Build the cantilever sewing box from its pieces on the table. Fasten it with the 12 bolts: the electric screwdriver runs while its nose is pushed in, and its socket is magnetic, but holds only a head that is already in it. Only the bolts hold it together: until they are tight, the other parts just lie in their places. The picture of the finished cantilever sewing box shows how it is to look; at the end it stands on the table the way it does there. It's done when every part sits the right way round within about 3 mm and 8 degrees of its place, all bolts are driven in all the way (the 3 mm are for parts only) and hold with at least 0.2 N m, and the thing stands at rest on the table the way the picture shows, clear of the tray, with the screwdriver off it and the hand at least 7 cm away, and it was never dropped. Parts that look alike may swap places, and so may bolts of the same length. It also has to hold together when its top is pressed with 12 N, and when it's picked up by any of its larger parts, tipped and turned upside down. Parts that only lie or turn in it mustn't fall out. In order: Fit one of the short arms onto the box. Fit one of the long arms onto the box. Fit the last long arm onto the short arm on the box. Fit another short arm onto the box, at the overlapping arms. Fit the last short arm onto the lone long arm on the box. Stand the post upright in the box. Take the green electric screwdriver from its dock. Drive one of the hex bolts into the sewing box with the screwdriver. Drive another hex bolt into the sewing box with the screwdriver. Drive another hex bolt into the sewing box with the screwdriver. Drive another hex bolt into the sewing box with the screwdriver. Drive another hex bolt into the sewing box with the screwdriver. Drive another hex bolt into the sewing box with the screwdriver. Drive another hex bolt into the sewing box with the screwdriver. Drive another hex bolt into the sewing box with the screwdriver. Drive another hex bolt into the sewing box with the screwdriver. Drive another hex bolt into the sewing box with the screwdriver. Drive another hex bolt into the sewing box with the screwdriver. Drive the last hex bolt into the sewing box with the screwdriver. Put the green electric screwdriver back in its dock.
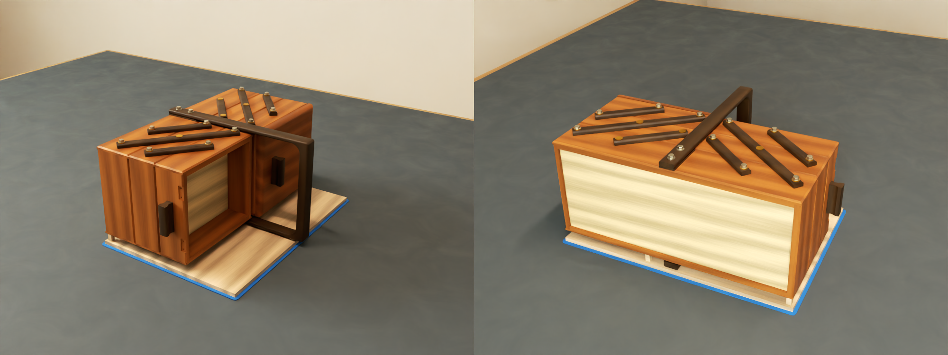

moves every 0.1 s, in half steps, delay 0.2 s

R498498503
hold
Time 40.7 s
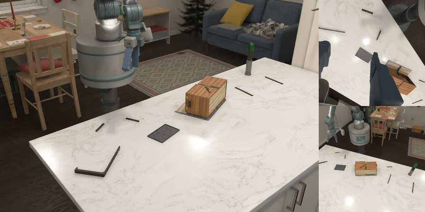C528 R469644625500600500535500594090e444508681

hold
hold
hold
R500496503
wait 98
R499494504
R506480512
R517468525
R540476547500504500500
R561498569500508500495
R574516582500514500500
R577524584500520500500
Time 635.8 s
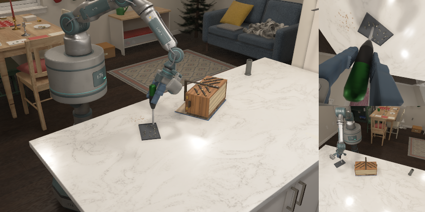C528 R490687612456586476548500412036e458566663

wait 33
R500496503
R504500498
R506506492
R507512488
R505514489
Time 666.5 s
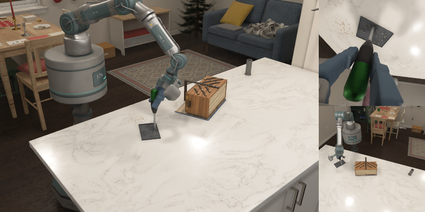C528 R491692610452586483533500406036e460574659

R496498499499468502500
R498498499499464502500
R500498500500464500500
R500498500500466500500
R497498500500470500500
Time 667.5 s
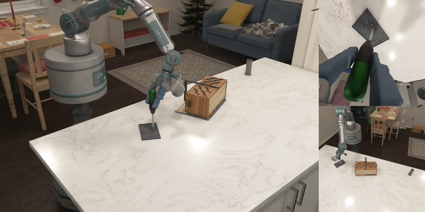C528 R491692609463587467568501427036e459566664

R471490469528514486500
R459504458538518478500
R451512452543520472500
R442518455543520465500
R437522461542522459500
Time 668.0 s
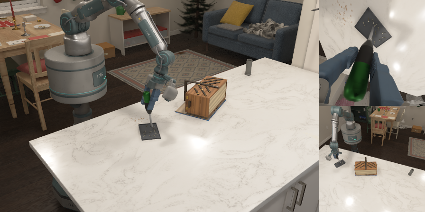C528 R483692600473596494559511420036e447564650

R432530470539522454500
R432536478535522452500
R432540492529524450500
R434540501525526449500
R438538514518528451500
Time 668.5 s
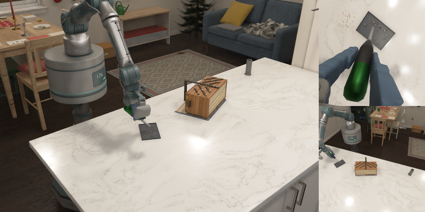C528 R467701593514595528550517415036e426567630

R442538522513530455500
R451532526505530459500
R457524528499530464500
R463516530494530471500
R466510532491528478500
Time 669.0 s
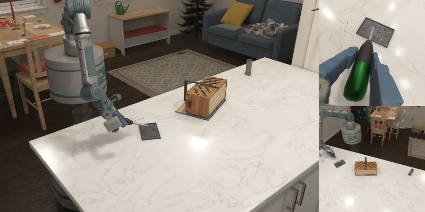C528 R454710597555580526532509406036e406572619

R480514527491520488500
R497520520494512495500
R507518510
hold
hold
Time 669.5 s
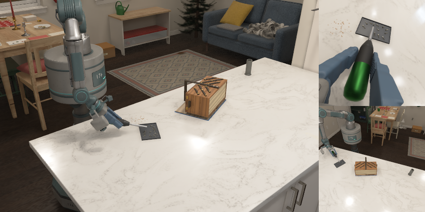C528 R450715602566574511517500401036e402575617

hold
hold
hold
hold
R498496503
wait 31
R500496503
R511500505
R521506508
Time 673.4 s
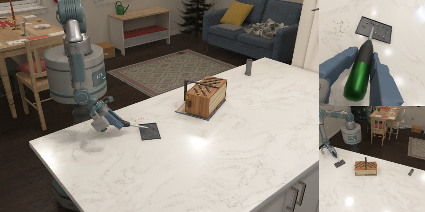C528 R450716602566574512517500401036e402575617

R526510509
R524508508
R520502507
R518500506
R518498506
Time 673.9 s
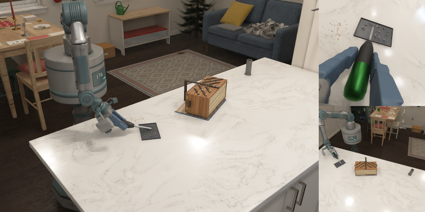C528 R456718604566574512517500401036e407578617

R516498505
R509496504
hold
hold
hold
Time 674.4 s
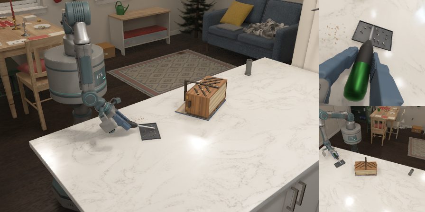C528 R460718604566574512517500401036e409578618

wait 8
R500496503
hold
hold
hold
R500500503
hold
R502502504
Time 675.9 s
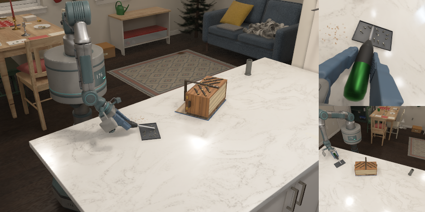C528 R460718604566574512517500402036e409578618

hold
R504502505
hold
hold
R503500502
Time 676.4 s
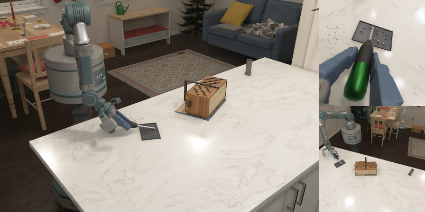C528 R460718604567573512517500401036e409579618

hold
hold
R504500505
hold
R502500504
hold
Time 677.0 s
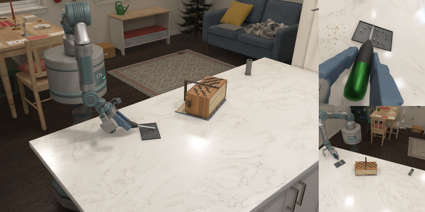C528 R460719604567573512517500401036e410579618

hold
R503500502
hold
R505500504
hold
hold
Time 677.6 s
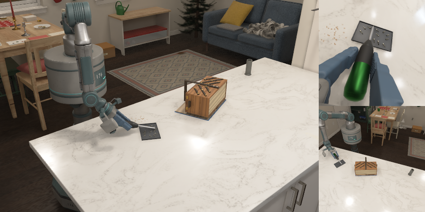C528 R461719604567573512518500402036e410579618

hold
hold
hold
hold
hold
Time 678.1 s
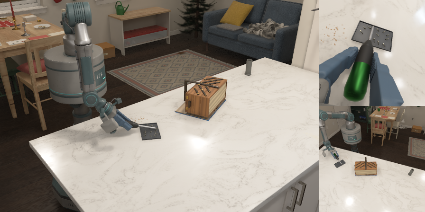C528 R461719604567573512517500402036e410579618

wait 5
R496494502
R487484501
R474476498
R462474497
R456478495
R459484495
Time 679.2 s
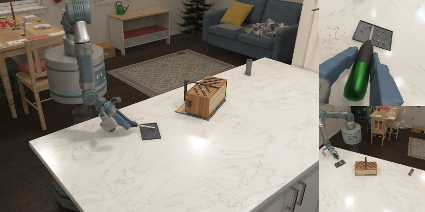C528 R458716604566575511517500402036e407575618

R470490498
R484494501
R496496502
hold
R499496502
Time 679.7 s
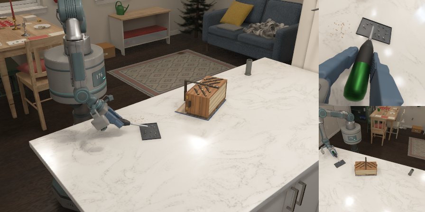C528 R450714603566574512517500401036e402574618

hold
hold
hold
hold
hold
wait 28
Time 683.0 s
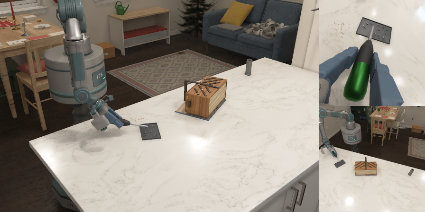C528 R451714603566574512517500401036e402574618

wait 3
R500486503498500499500
R508460503496496499500
R521436505490490497500
R538426506482478497500
R552430503476468495500
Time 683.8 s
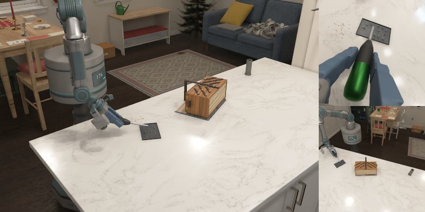C528 R452710603566574511519498402036e403568620

R562436496472458494500
R568442495468452494500
R574444497464450491500
R579446504464450491500
R584444507464448491500
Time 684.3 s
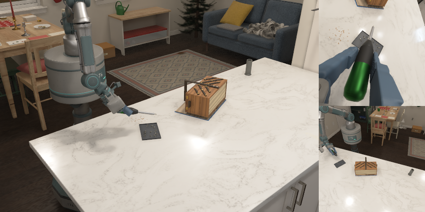C528 R466694602564575515549474417036e412558629

R586444511463448493500
R588444515463448490500
R589444521464450491500
R591444525465448490500
R592442530465448490500
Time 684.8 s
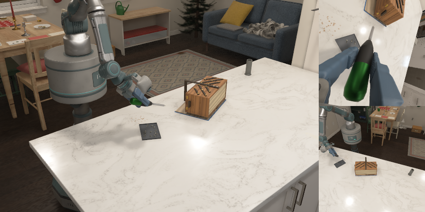C528 R488682605562576520576449459036e423552638

R589444538465448490500
R590446543465448490500
R588448549465448490500
R589450555467448488500
R585448560467448488500
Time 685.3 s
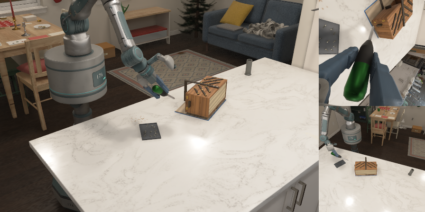C528 R512669613558578524578439514036e433549649

R584446564467448488500
R581448569467448488500
R578452572467446488500
R573456573467446488500
R570460574467446488500
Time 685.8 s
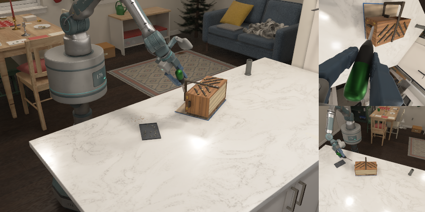C528 R533657629554580526553444563036e441546661

R566462579467448488500
R566466583467448488500
R563468586468446489500
R561472587468446489500
R559476585469446488500
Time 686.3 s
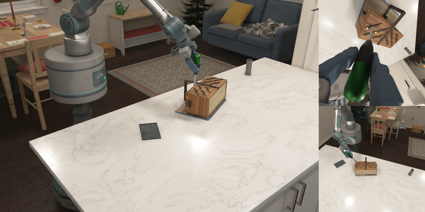C528 R551649648549583526511464593036e449546672

R554480585469448488500
R551486582471452489500
R549492575475458489500
R550502567482466491500
R544512552488476493500
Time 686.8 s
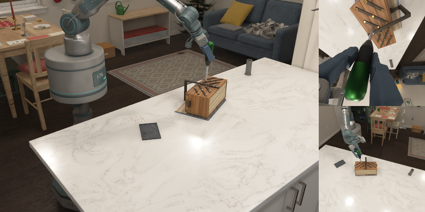C528 R566645669545586525465491593036e456549683

R526528532494488495500
R509530512
R497516500
hold
R496494499500500500500
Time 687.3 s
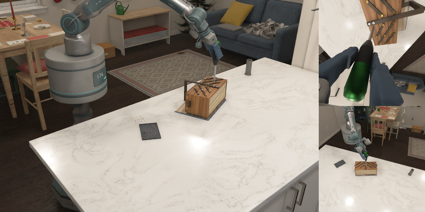C528 R574651679545586525451500587036e462555686

hold
hold
hold
hold
hold
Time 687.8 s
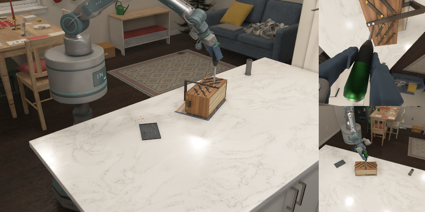C528 R574652679545586525451499587036e462555686

hold
hold
hold
hold
hold
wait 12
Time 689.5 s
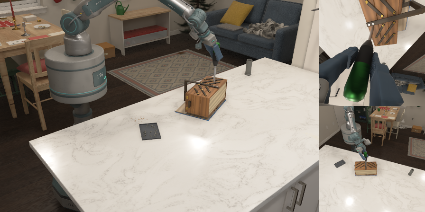C528 R574652679545586525451499587036e462555686

hold
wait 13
R497496498
R495500496
R496504495
R496506495
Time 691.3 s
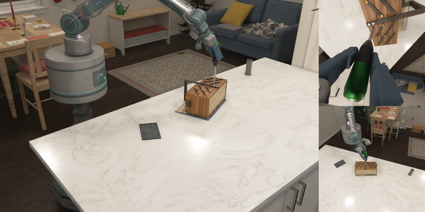C528 R574652678545586525451499587036e462555686

R496504495
R495504496
R496502499
R496502499
R497502500
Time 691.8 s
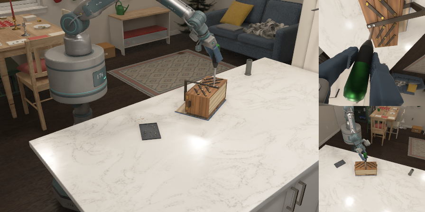C528 R573654677545586525451499587036e462556685

hold
hold
hold
hold
hold
hold
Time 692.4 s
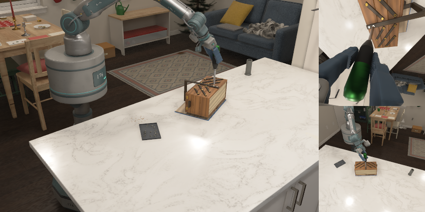C528 R573655677545586525451499587036e462556685

R496498499
R496502499
R496506499
R497508500
R497510500
R497512500
hold
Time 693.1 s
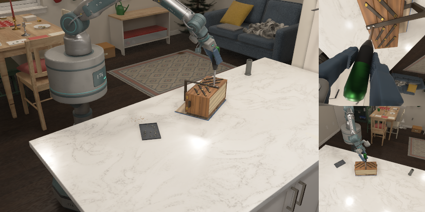C528 R573657677545586526451499587036e463557685

hold
hold
R498508499
hold
hold
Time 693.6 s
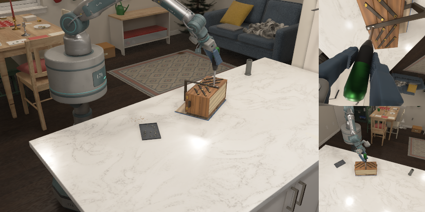C528 R573658677545586526451499587036e463558685

hold
hold
hold
R496506499
hold
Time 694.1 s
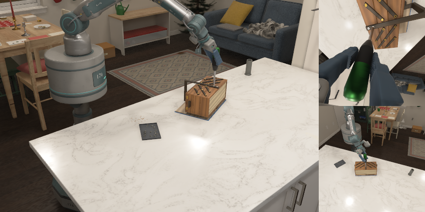C528 R574658677545586526451499587036e464558685

hold
R497508500
hold
R497506500
hold
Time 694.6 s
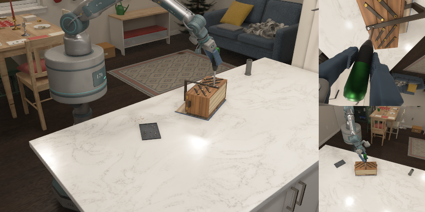C528 R573658677545586526451499587036e463558685

hold
hold
R497508500
hold
hold
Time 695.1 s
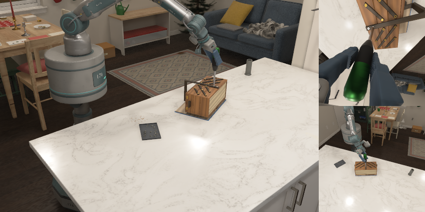C528 R573658677545586526451499587036e464558685

hold
hold
hold
hold
hold
